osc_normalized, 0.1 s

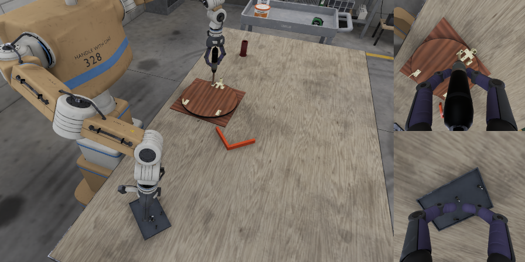R 459 -377 26, -13 -5 -99, -38 92 0, 9, tips 0 -13 130, 0 12 131. L 430 392 159, 2 -1 -100, 71 71 1, 23, tips 0 19 145, 0 -21 146. Base. Camera 761 -697 824, -25 65 -71, 93 37 1

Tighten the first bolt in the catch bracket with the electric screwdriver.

[0.000, 0.000, 0.000, 0.000, 0.000, 0.000, 0.86, 0.000, 0.000, 0.000, 0.000, 0.000, 0.000, -0.001, -0.001, -0.016, 0.000, 0.000, 0.000, 0.87, 0.000, 0.000, 0.000, 0.000, 0.000, 0.000, 0.000, 0.000, 0.000]
